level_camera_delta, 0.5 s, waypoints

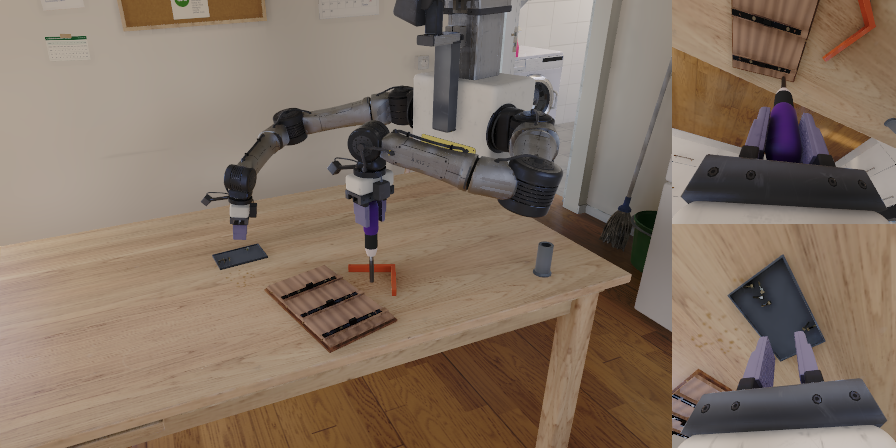R -316 682 1394, -13 99 0, -9 -1 100, 28. L 54 487 1048, -1 100 1, 79 0 61, 34. Base. Camera 763, -2 43 90, 100 4 0

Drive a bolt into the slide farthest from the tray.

R421536459498505509500 L500499500500500500467
